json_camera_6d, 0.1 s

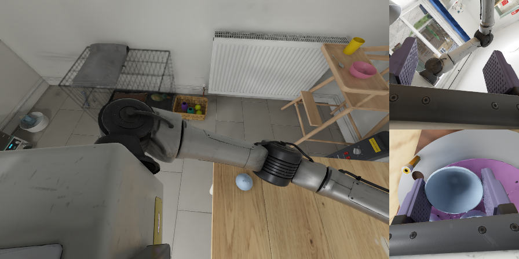R 222 831 199, -13 40 91, 60 -70 39, 66. L 393 348 225, -52 84 -16, 36 4 -93, 88. Base. Camera 628, 0 -50 -87
{"right": {"position": [0.222, 0.831, 0.199], "rotation": [-0.788, -0.597, 0.149, 0.601, -0.695, 0.394], "gripper": 0.066}, "left": {"position": [0.393, 0.348, 0.225], "rotation": [0.777, 0.541, 0.323, 0.359, 0.042, -0.932], "gripper": 0.088}, "base": [0.000, 0.000, 0.000]}

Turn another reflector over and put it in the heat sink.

{"right": {"position": [0.221, 0.832, 0.201], "rotation": [-0.788, -0.597, 0.149, 0.602, -0.695, 0.394], "gripper": 0.080}, "left": {"position": [0.393, 0.348, 0.225], "rotation": [0.776, 0.541, 0.324, 0.359, 0.043, -0.932], "gripper": 0.088}, "base": [0.000, 0.000, 0.000]}
